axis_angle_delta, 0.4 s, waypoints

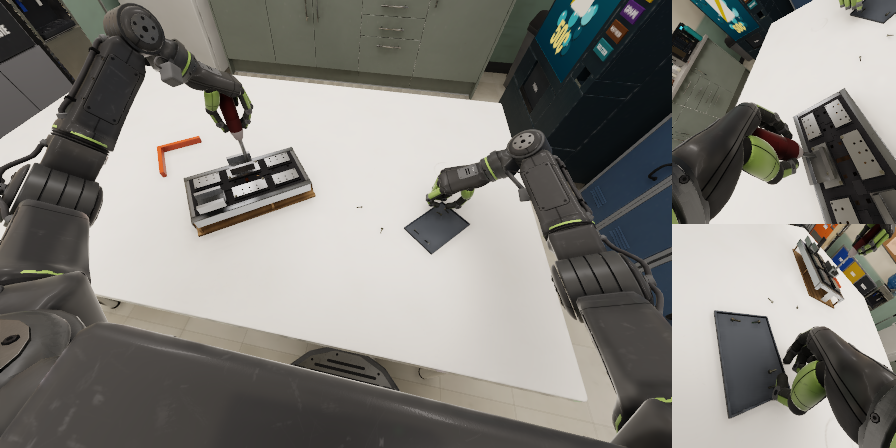R 561 -171 21, -1 8 -100, -13 99 8, 6, tips 17 32 107, 18 62 108, 6 43 74, -10 40 66, -21 39 60. L 568 358 192, 0 5 -100, -70 71 3, 27, tips 16 -22 124, 24 -64 125, 6 -64 125, -10 -43 56, -22 -42 51. Base. Head 12 56. Camera 94 16 557, 55 11 -83, 21 -98 0

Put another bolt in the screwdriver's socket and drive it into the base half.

right position: 0.0 0.0 0.0; thumb: 0.0 0.0 0.0; index: -0.1 -0.1 0.0; middle: 0.0 0.0 0.0; ring: 0.0 0.0 0.0; little: 0.0 0.0 0.0
left position: 0.1 0.2 -0.2; rotation: -0.86 -0.10 -0.51 0.1; gripper: 1.2; thumb: 0.0 -1.5 -0.3; index: -0.1 0.6 -0.2; middle: 0.0 0.7 -0.2; ring: 0.0 0.0 0.0; little: 0.1 0.1 0.1
base: 0.0 0.0 0.0
